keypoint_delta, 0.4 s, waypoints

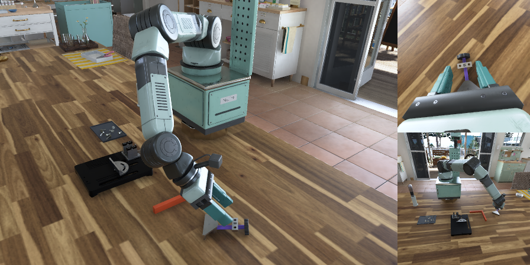R 69 545 607, 68 73 -7, -10 0 -99, 55. Camera 613, 0 47 88, 100 -1 0

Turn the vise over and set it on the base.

R528538496501498501501498501
